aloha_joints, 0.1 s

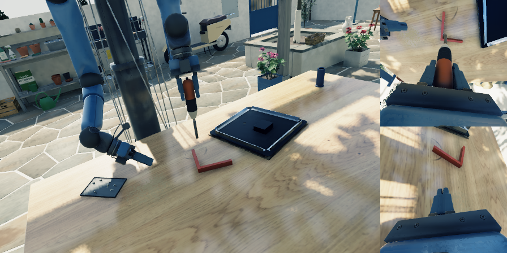R joints 16 -5 81 53 -73 40, 446 -144 820, 34 69 -63, 83 9 55, 3. L joints -22 14 113 0 -110 0, 511 40 1045, 28 -11 -95, 38 93 1, 39. Torso joints 776. Base. Camera 1183 -272 1342, -80 35 -49, 47 87 -16
[-0.391, 0.240, 1.979, -0.009, -1.913, -0.002, 0.42, 0.284, -0.096, 1.420, 0.923, -1.278, 0.696, 0.03, 0.776, 0.000, 0.000, 0.000]

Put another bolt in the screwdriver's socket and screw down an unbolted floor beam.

[-0.391, 0.242, 1.981, -0.009, -1.916, -0.002, 0.31, 0.325, -0.074, 1.494, 0.657, -1.383, 0.609, 0.05, 0.776, 0.000, 0.000, 0.000]
